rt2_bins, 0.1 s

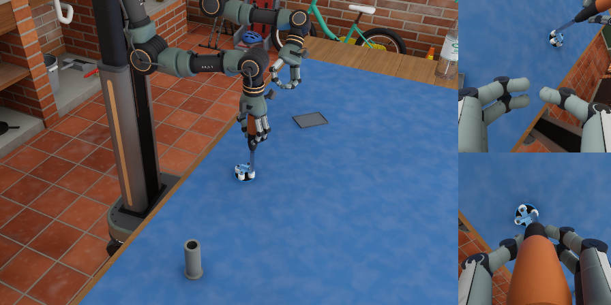R 462 -250 158, 3 -2 -100, 87 -49 3, 21, tips 0 -20 145, 12 20 146, -12 18 146. L 473 41 172, -5 -68 -74, -66 -53 53, 11, tips 0 15 129, 12 -14 131, -12 -13 131. Base. Camera 752 -1278 924, -26 75 -61, 94 34 1

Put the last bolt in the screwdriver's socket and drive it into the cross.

0 128 128 128 128 128 128 242 128 128 128 128 128 128 128 128 128 128 128 128 128 128 128 232 128 128 128 128 128 128 128 128 128 128 128 128
